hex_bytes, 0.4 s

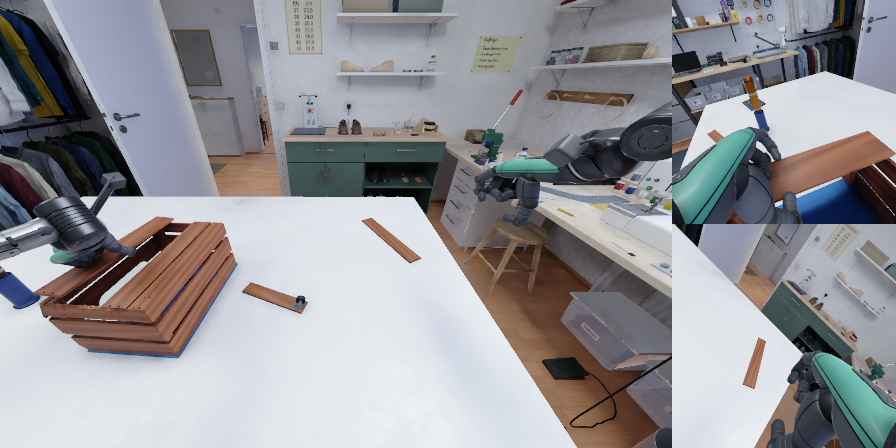R 307 219 384, -5 99 16, -25 -17 95, 32, tips 16 15 108, 15 79 109, 6 44 74, -10 40 66, -21 39 60. L -508 335 398, -5 88 48, 99 10 -7, 28, tips 17 -18 107, 17 -76 108, 7 -45 62, -10 -43 56, -22 -41 51. Base. Head 0 23. Camera 1272, 0 54 84, 100 0 0

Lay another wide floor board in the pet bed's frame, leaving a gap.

800800800800800800ABA8008008008008008008008008008008008008008008007AC81388C8548A07F9DDD800800800800800800800800800800800800800800800800800800800800
